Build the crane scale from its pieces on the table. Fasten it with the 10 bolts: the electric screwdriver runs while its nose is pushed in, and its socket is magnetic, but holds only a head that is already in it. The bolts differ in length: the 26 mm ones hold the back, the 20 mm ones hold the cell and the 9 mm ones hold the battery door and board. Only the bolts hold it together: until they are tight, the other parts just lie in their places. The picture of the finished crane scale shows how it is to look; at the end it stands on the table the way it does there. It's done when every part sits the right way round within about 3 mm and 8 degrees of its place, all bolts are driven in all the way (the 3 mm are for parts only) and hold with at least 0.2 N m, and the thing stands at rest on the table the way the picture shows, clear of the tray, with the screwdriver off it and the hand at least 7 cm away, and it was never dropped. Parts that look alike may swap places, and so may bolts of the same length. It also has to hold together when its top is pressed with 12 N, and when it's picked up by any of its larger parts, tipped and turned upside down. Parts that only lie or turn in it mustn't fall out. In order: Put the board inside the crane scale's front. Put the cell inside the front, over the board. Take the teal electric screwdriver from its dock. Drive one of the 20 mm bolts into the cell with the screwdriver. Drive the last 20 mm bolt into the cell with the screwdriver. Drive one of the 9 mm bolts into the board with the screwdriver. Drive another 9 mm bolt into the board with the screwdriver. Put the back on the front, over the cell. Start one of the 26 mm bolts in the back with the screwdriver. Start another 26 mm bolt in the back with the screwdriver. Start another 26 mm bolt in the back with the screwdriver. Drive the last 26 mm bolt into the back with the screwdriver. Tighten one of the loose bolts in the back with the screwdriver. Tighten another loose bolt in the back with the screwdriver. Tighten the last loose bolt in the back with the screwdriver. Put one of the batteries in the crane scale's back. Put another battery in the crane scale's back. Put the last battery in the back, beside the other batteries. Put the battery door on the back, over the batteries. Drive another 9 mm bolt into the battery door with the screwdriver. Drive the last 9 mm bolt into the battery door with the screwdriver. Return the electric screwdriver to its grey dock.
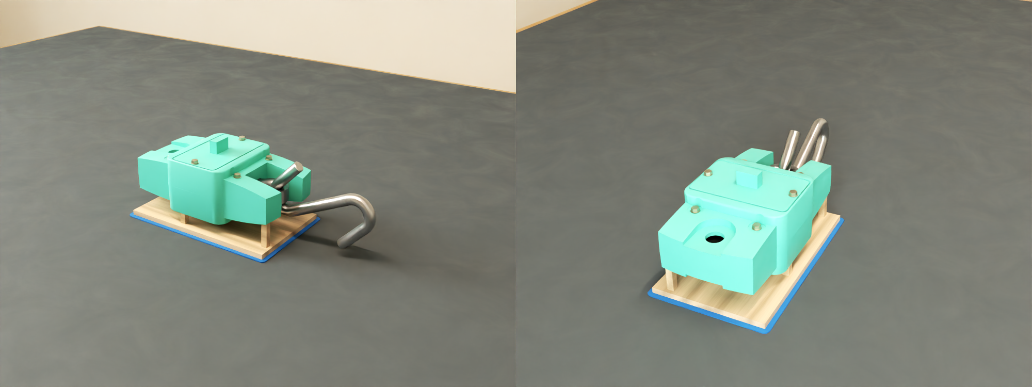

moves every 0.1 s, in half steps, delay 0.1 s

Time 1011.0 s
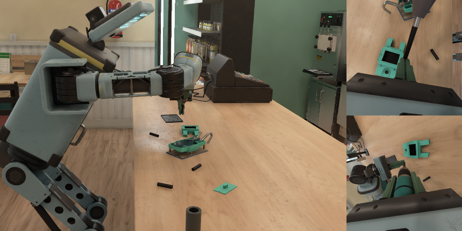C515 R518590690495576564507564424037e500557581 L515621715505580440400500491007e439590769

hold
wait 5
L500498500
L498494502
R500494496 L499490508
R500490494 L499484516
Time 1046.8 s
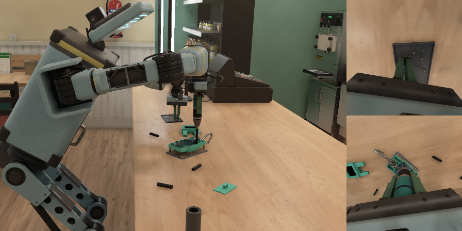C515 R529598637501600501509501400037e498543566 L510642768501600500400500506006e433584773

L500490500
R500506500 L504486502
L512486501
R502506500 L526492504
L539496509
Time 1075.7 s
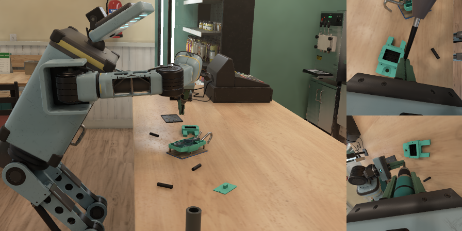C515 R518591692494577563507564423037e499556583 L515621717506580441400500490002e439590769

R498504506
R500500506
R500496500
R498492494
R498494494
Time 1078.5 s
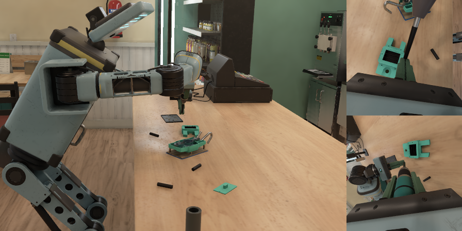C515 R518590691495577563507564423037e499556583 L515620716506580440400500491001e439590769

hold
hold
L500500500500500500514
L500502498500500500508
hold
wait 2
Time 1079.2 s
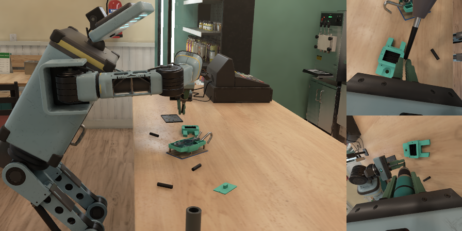C515 R518590691494577563507564423037e499556583 L515621716506580440400500491009e439590769

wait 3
L498498500
R500496498 L496494504
R502494496 L497486508
R502492494 L497480512
R499488492 L497478514
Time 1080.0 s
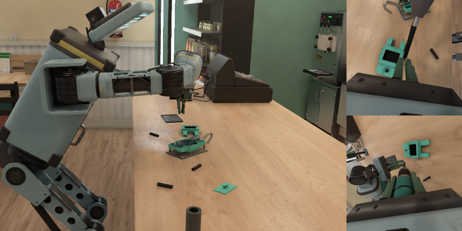C515 R518589691494577563507564423037e499556582 L515619717506580440400500491009e438590769

R497486478496500498500 L497480514
R495488460488500499500 L499484510
R490496437476500498500 L500490504
R482502413464500496500
R479504395458500497500
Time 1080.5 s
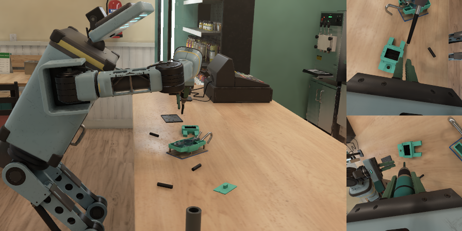C515 R517587682496583555508556417037e500551577 L514615720506580440400500491009e438587770

R478502385454500497500e489446463
R478504383452500495500 Le500498500
R477504389454500495500
R482502409462500497500
R487510433470500500500
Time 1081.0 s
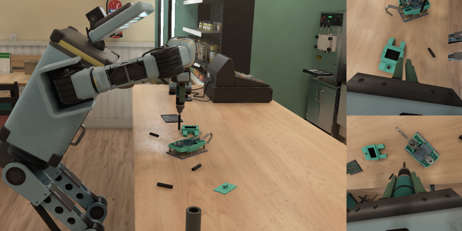C515 R511588652500599516509516402037e497537567 L514614720506580440400501491009e438587770

R493506462482500499500
R497508484
R500506496498500500500
R500504500
hold
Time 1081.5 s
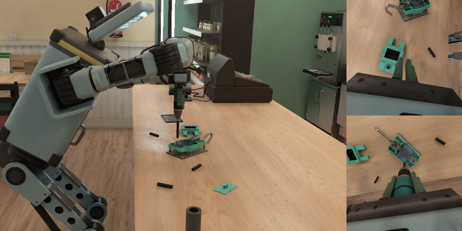C515 R509591642501600501509501400037e496536565 L514615720506580440400500491009e438587770

hold
hold
hold
hold
hold
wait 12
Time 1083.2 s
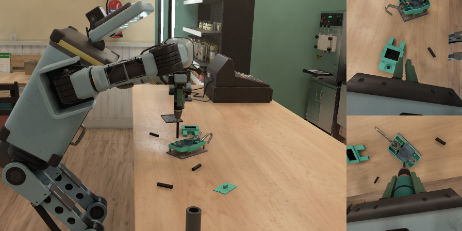C515 R509592642501600501509501400037e496536566 L514615720506580440400500491009e438587770

hold
hold
hold
hold
hold
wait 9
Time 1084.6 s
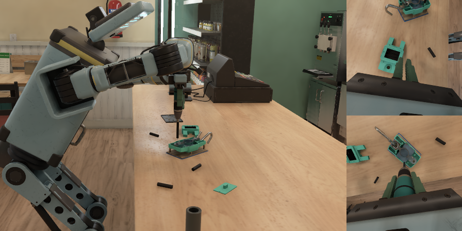C515 R509592642501600501509501400037e496536566 L514615720506580440400500491009e438587770

hold
hold
hold
hold
hold
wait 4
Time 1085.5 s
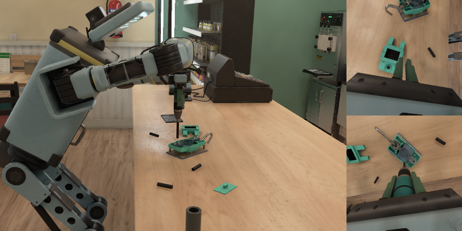C515 R509592642501600501509501400037e496536566 L514615720506580440400500491009e438587770

hold
hold
hold
hold
hold
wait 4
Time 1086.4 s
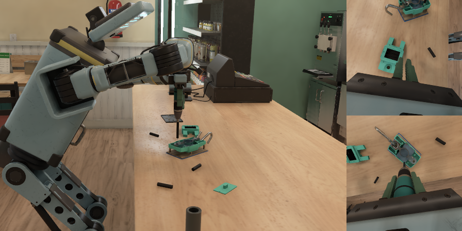C515 R509592642501600501509501400037e496536566 L514615720506580440400500491009e438587770

hold
hold
hold
hold
hold
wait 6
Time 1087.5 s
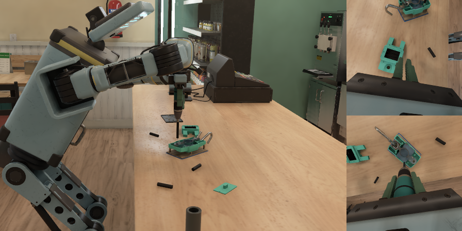C515 R509592642501600501509501400037e496536566 L514615720506580440400500491009e438587770

hold
hold
hold
hold
hold
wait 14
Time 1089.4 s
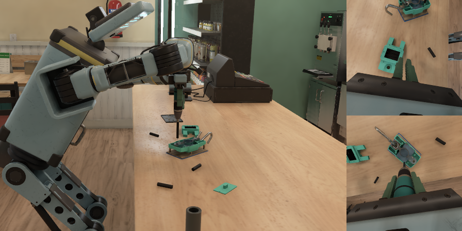C515 R509592642501600501509501400037e496536566 L514615720506580440400500491009e438587770

hold
hold
hold
hold
hold
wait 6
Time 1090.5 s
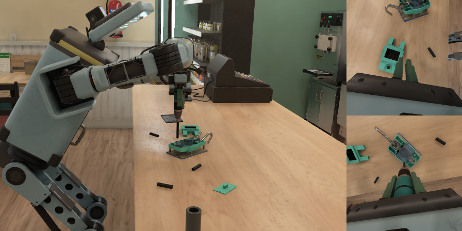C515 R509592642501600501509501400037e496536566 L514615720506580440400500491009e438587770

hold
hold
hold
hold
hold
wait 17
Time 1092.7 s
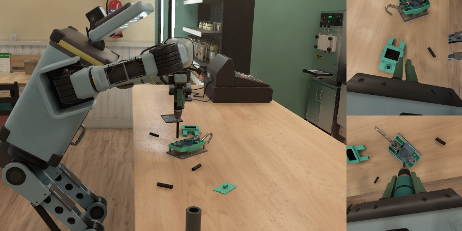C515 R509592642501600501509501400037e496536566 L514615720506580440400500491009e438587770

hold
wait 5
R500498500
R500502500
R498506500
R496514500
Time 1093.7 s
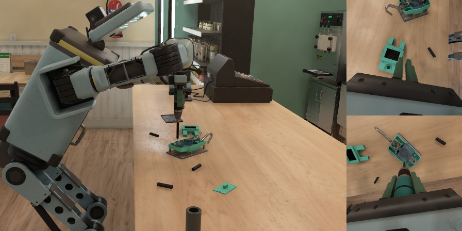C515 R509592642501600501509501400037e496536566 L514615720506580440400500491009e438587770

R496518502
R498514502
R498510502
R500506500
R500506500
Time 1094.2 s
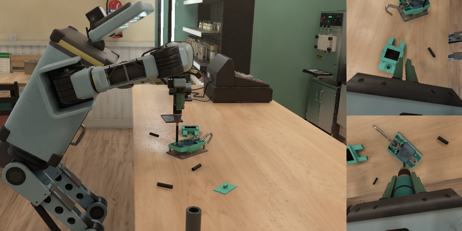C515 R509596643501600501509501400037e497538566 L514615720506580440400500491009e438587770

hold
hold
hold
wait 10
R500500498
R500496498
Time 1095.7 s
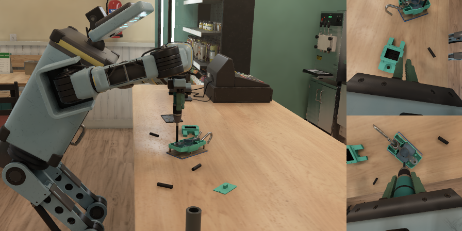C515 R509596643501600501509501400037e497538566 L514615720506580440400500491009e438587770

hold
R500498498
hold
R500502498
R500504500
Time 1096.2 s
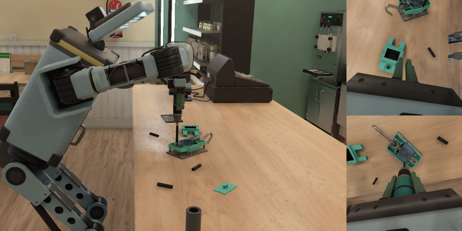C515 R509596642501600501509501400037e497538566 L514615720506580440400500491009e438587770

R500504500
hold
hold
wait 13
R498500500
R498502500
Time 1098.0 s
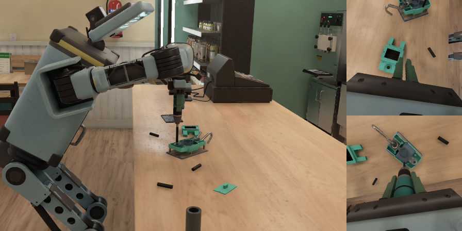C515 R509597642501600501509501400037e497539565 L514615720506580440400500491009e438587770

R498506498
R498506498
R500508498
hold
R500506500
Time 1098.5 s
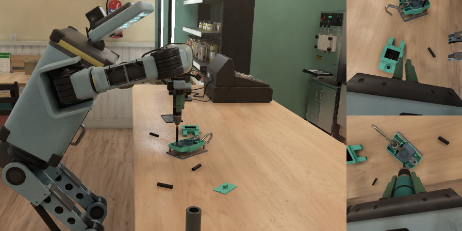C515 R508598642501600502510501400037e497539565 L514615720506580440400500491009e438587770

hold
hold
hold
hold
hold
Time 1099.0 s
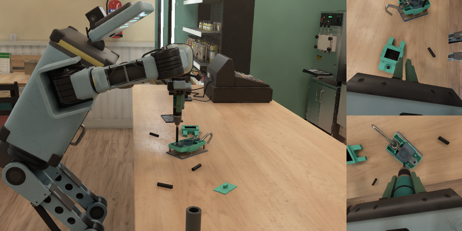C515 R509598642501600501509501400037e497539565 L514615720506580440400500491009e438587770

hold
hold
R500506500
hold
hold
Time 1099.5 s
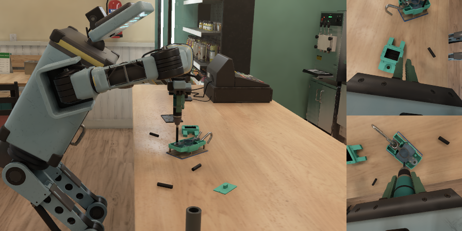C515 R509598642501600501509501400037e497539565 L514615720506580440400500491009e438587770

hold
R500506498
hold
R498506498
hold
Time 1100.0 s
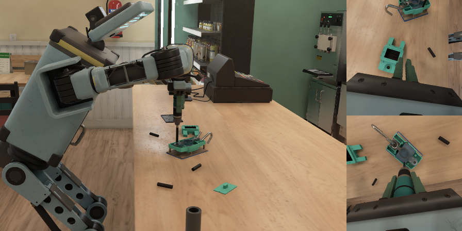C515 R509598642501600502509501400037e497539565 L514615720506580440400500491009e438587770

hold
hold
hold
hold
R500504500
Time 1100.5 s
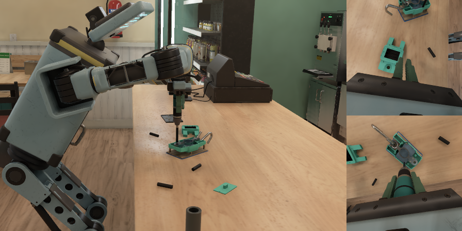C515 R508598642501600502510501400037e497539565 L514615720506580440400500491009e438587770

hold
R500506500
hold
hold
hold
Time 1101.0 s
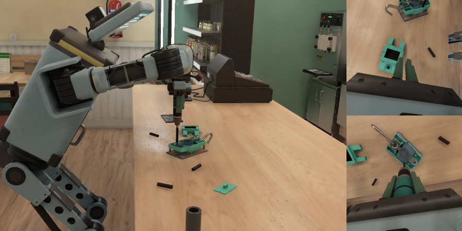C515 R509598642501600501509501400037e497539565 L514615720506580440400500491009e438587770

hold
hold
hold
R500506500
hold
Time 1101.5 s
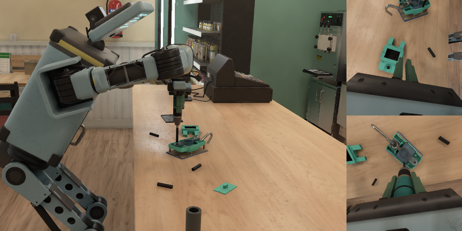C515 R509598642501600501509501400037e497539565 L514615720506580440400500491009e438587770

hold
hold
R500506498
hold
hold
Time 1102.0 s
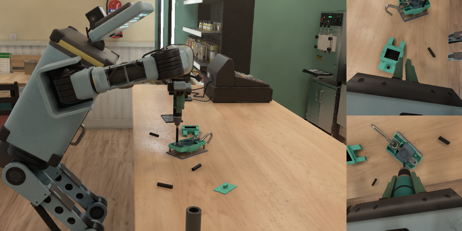C515 R509599642501600501510501400037e497540565 L514615720506580440400500491009e438587770

R500506500
hold
R500504500
hold
hold
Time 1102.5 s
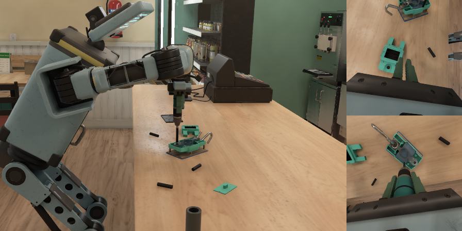C515 R509599642501600501510501401037e497540566 L514615720506580440400500491009e438587770

R500506500
hold
hold
R500506500
R500508500
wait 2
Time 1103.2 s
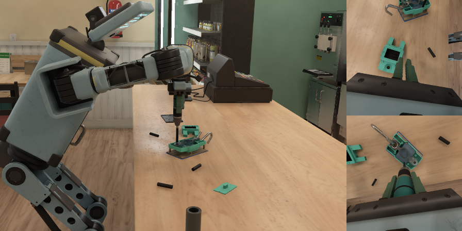C515 R509599642501600501509501400037e497540566 L514615720506580440400500491009e438587770

hold
hold
hold
hold
hold
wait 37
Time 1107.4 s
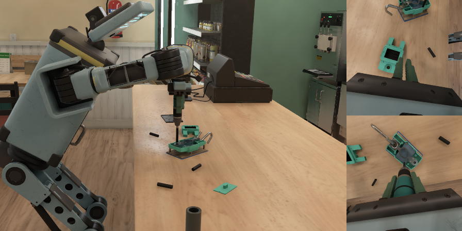C515 R509599642501600501509501400037e497540566 L514615720506580440400500491009e438587770

hold
hold
hold
hold
hold
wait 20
